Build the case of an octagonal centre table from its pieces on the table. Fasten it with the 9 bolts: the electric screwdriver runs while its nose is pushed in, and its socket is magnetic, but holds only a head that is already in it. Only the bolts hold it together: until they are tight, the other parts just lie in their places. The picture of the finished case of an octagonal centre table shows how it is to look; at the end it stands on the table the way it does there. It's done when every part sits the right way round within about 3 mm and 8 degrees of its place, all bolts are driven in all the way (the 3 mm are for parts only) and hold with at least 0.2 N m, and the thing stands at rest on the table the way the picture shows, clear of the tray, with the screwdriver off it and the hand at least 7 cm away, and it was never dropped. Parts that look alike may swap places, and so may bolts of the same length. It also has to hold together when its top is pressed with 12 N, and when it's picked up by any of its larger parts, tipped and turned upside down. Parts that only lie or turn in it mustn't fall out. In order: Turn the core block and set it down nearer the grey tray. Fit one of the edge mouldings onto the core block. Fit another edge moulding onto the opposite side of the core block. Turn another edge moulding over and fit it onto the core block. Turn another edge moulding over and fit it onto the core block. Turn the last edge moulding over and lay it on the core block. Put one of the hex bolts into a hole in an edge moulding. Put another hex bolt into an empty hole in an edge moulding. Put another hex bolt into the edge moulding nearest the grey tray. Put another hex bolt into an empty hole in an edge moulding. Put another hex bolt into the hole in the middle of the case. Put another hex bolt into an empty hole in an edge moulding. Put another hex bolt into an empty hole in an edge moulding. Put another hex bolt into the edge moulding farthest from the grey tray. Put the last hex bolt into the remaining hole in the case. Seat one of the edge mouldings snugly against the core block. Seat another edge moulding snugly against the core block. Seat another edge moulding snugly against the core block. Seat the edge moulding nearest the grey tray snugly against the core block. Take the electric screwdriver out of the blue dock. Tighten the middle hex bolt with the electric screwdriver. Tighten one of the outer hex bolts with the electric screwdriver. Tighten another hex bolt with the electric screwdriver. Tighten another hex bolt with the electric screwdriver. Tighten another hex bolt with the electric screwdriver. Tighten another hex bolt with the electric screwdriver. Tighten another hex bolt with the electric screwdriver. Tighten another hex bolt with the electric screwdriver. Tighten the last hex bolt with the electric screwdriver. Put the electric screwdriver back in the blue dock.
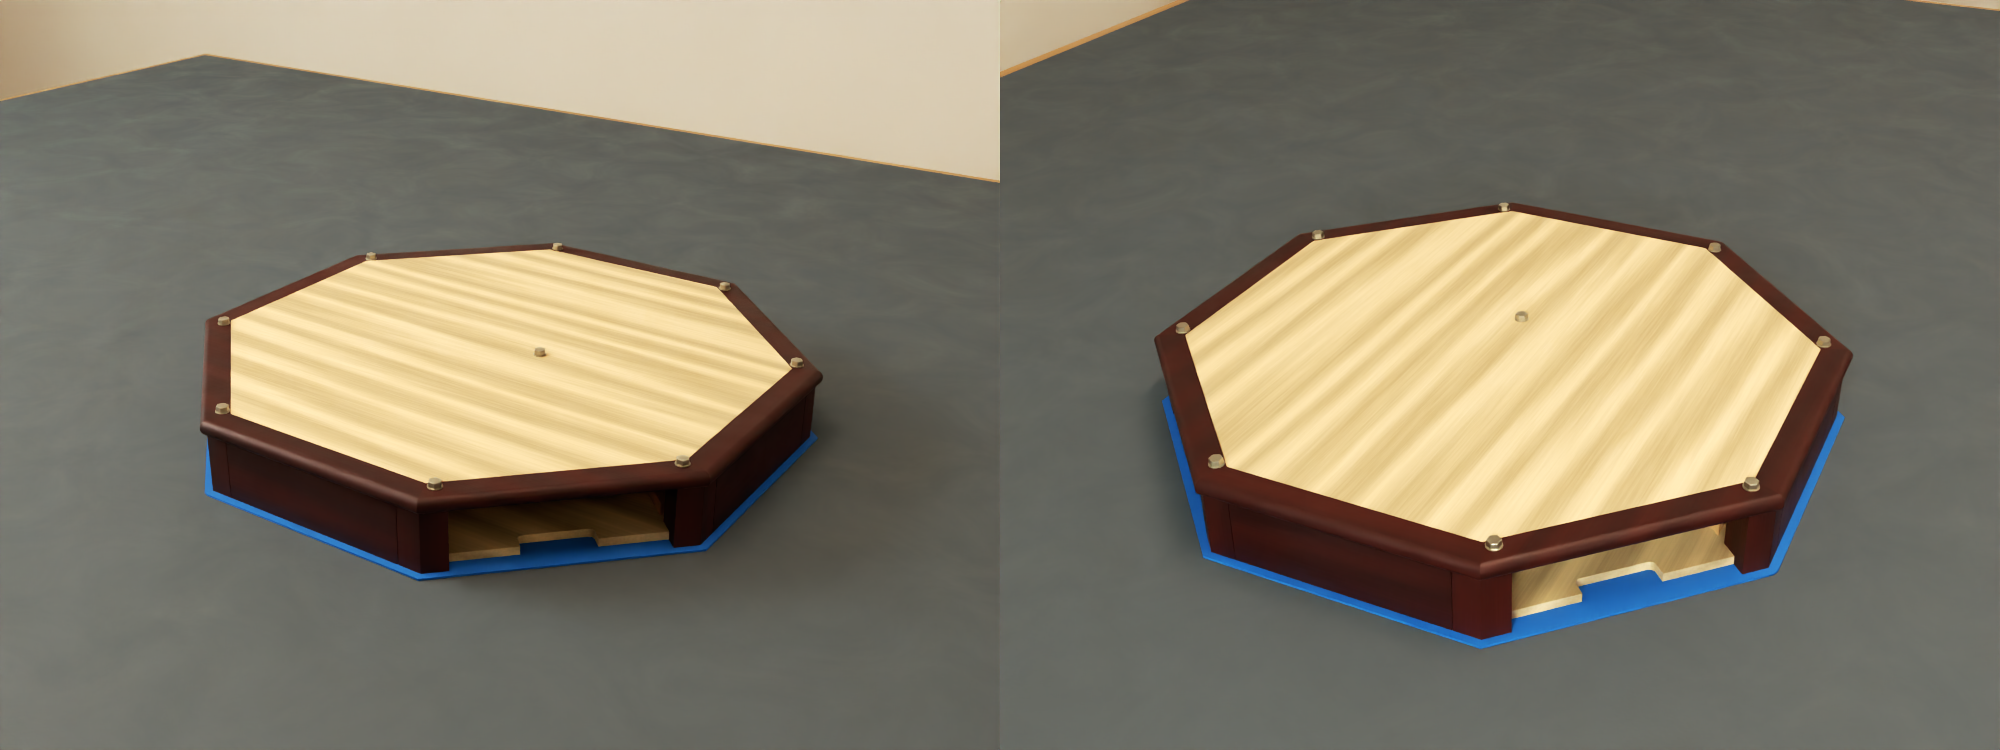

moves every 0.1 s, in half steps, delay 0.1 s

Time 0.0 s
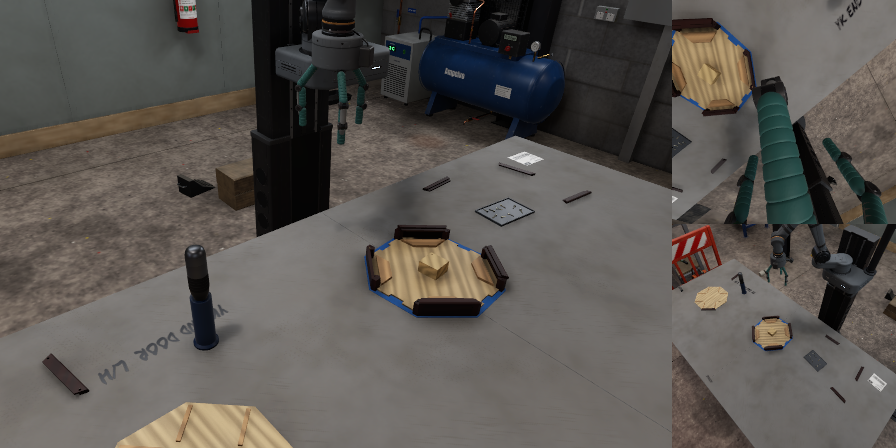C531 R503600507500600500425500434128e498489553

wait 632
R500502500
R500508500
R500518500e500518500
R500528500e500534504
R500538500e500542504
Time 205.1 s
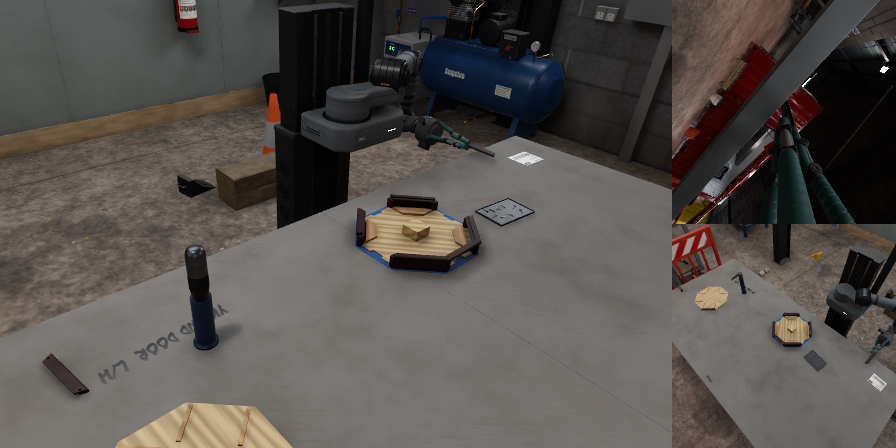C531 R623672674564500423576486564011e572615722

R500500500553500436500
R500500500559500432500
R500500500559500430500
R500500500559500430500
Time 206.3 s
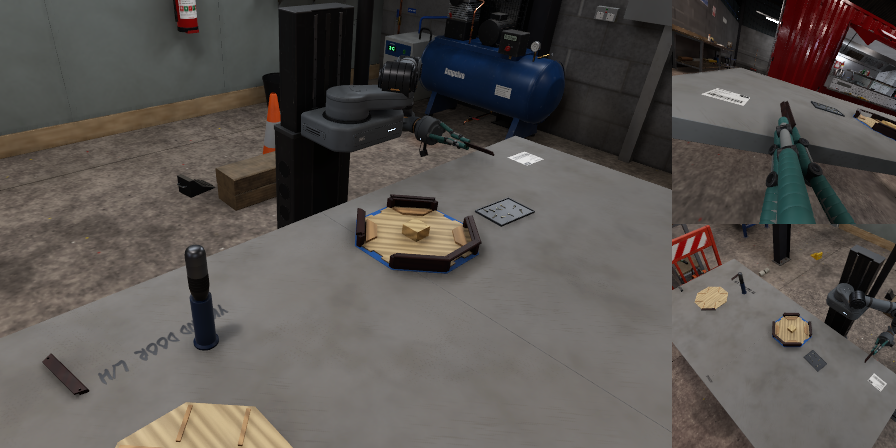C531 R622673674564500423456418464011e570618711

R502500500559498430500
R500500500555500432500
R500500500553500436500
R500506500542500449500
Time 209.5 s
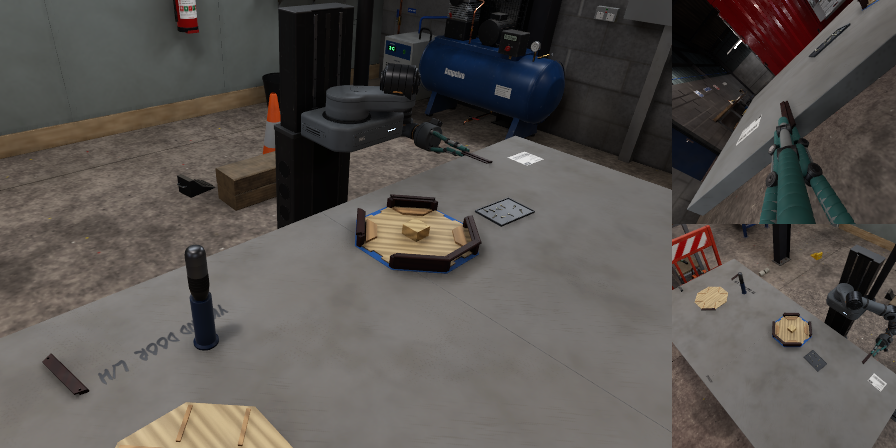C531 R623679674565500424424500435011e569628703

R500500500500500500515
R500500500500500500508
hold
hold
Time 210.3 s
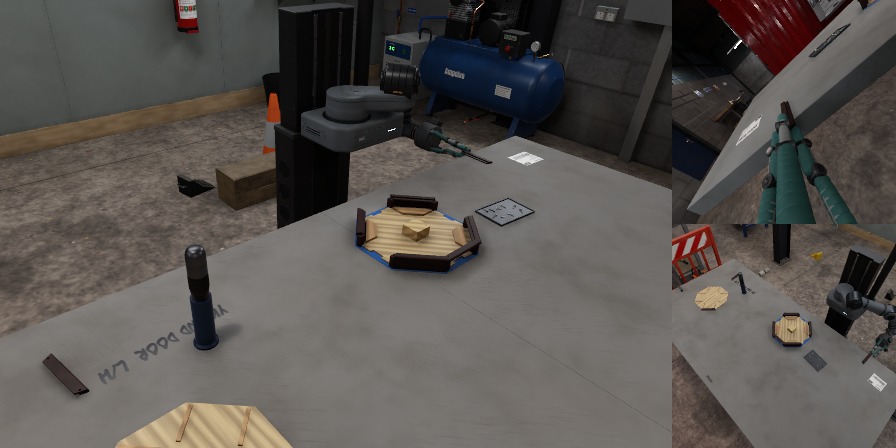C531 R623679674565500424424500435026e569628703

R496500504
R489500515
R480498524
R474496530
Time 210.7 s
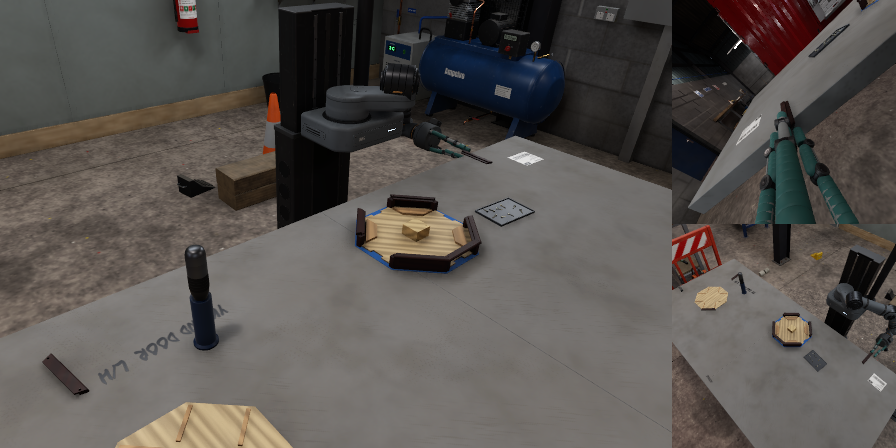C531 R622679675565500424424500435029e568628704

R476484530502500500507
R484460521
R489434511500502500512
R492412505
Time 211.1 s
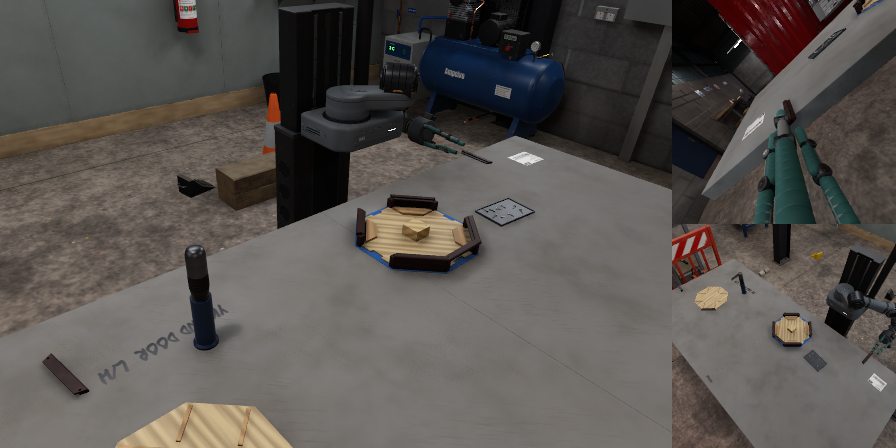C531 R617675681565500424424500435036e564624708

R496404502498500500506
R498406498
R501426492506502498500
R507462483522502500500
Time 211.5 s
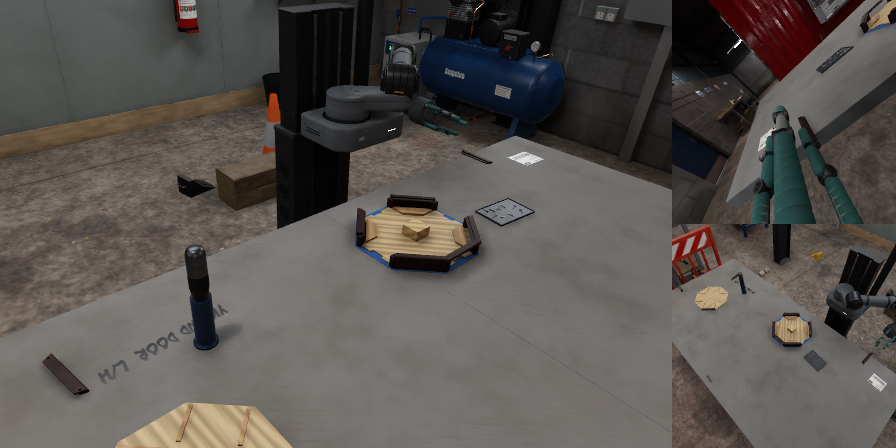C531 R616655682565501424424500435048e563605706

R510492475536504503500
R510508471546506505500
R510514473553508506500
R508514473555510506500
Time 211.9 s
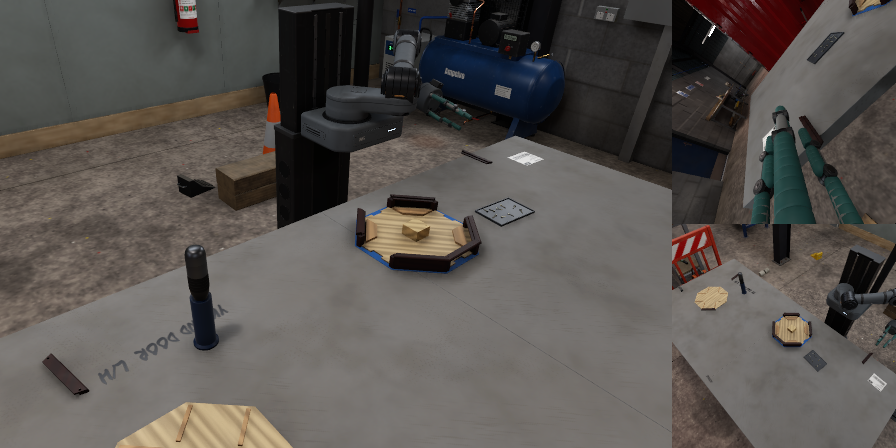C531 R617651677563522425422514439048e565591694

R508514473555514508500
R508514473555516510500
R508514475553518510500
R508514473551520512500
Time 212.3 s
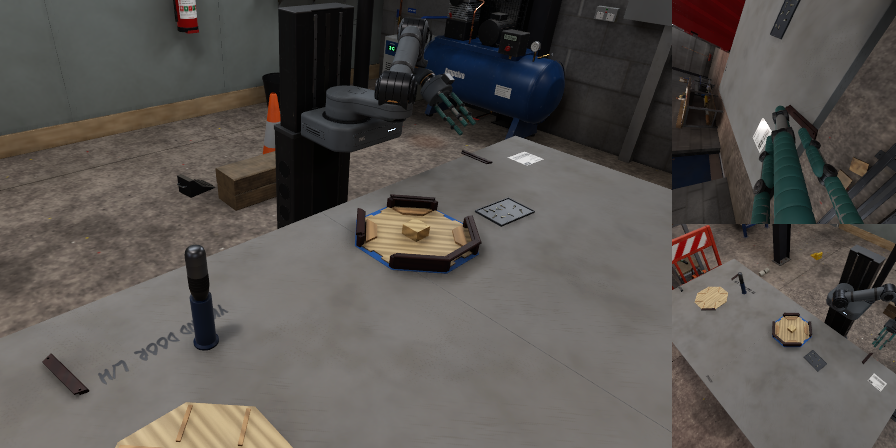C531 R619654671554554435416531456048e566579674

R508514475551522514500
R506512475549522514500
R506512475547524517500
R506512475547526519500
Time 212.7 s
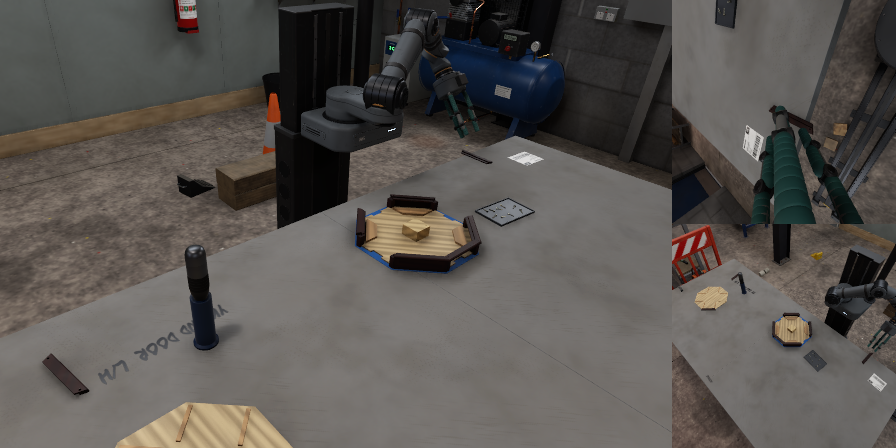C531 R621657666539580454408535483048e568570655

R508512475546528521500
R508512475544530523500
R508512475542530525500
R506512475538528525500
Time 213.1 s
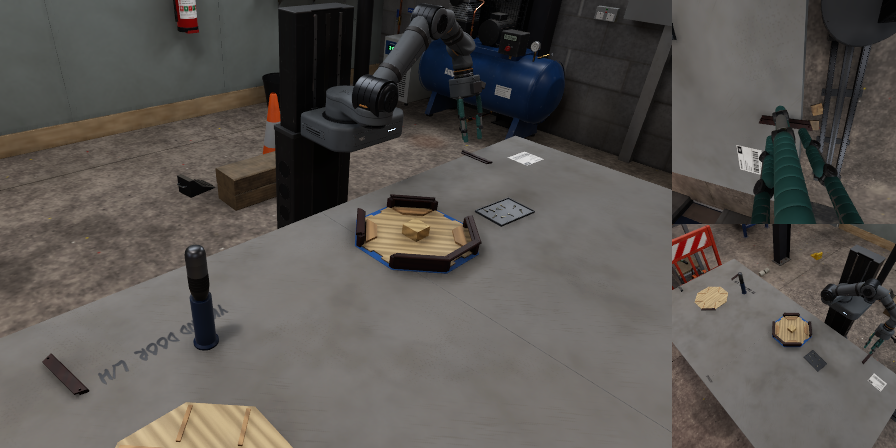C531 R622660661518596478403521514048e571565639

R505514480532524522500
R503520488519516515500
R500522494509506507500
R500514498
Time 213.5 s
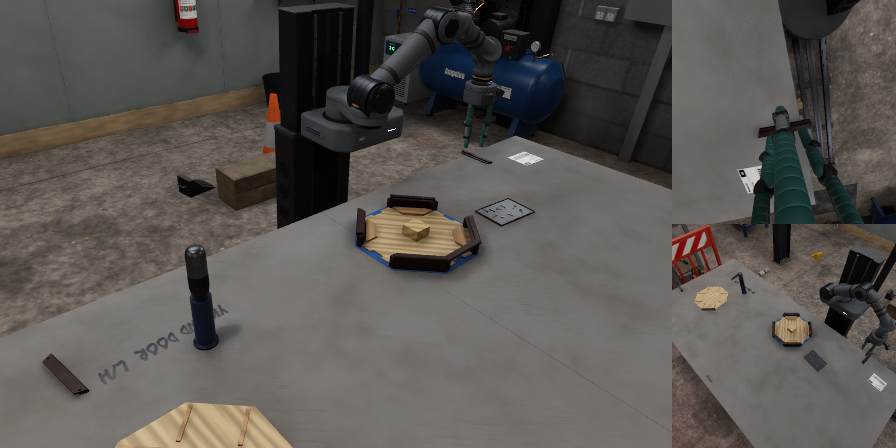C531 R623663657501600498406501534048e577566628

R500504498
hold
hold
hold
hold
